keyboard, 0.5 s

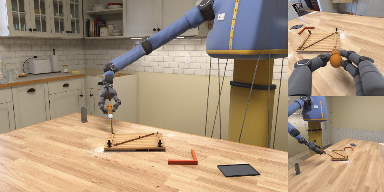R -212 384 1555, 14 58 -80, -98 17 -6, 18, tips 0 -25 175, 15 19 177, -15 13 176. Base. Camera 523, 0 19 98, 100 0 0

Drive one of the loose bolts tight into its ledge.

> d1 f3 s4 x15
